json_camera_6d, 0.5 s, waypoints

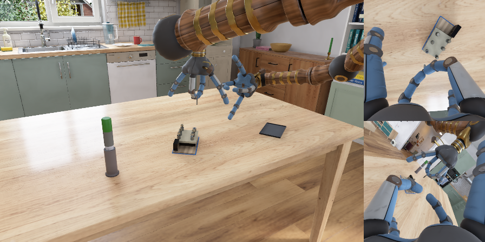R 225 -148 1239, -71 27 -65, -70 -27 66, 19, tips 0 -19 162, 145 0 158, 0 20 163, -147 0 157. L 66 -97 1134, 0 93 38, -41 34 -85, 1, tips 0 10 162, 127 0 171, 0 -10 162, -127 0 171. Base. Camera 524, 0 -93 -38
{"right": {"position": [0.225, -0.148, 1.239], "rotation": [0.003, -0.925, -0.381, -0.702, -0.273, 0.658], "gripper": 0.019, "thumb": [0.000, -0.019, 0.162], "index": [0.145, 0.000, 0.158], "middle": [0.000, 0.020, 0.163], "ring": [-0.147, 0.000, 0.157]}, "left": {"position": [0.066, -0.097, 1.134], "rotation": [0.912, 0.158, -0.380, -0.411, 0.341, -0.845], "gripper": 0.001, "thumb": [0.000, 0.010, 0.162], "index": [0.127, 0.000, 0.171], "middle": [0.000, -0.010, 0.162], "ring": [-0.127, 0.000, 0.171]}, "base": [0.000, 0.000, 0.000]}

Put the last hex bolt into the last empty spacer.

{"right": {"position": [0.227, -0.148, 1.239], "rotation": [0.002, -0.924, -0.381, -0.706, -0.271, 0.655], "gripper": 0.020, "thumb": [0.000, -0.019, 0.162], "index": [0.146, 0.000, 0.157], "middle": [0.000, 0.020, 0.162], "ring": [-0.145, 0.000, 0.158]}, "left": {"position": [0.056, -0.029, 1.151], "rotation": [0.723, 0.263, -0.638, -0.690, 0.272, -0.670], "gripper": 0.000, "thumb": [0.000, 0.009, 0.161], "index": [0.127, 0.000, 0.171], "middle": [0.000, -0.007, 0.160], "ring": [-0.127, 0.000, 0.171]}, "base": [0.000, 0.000, 0.000]}
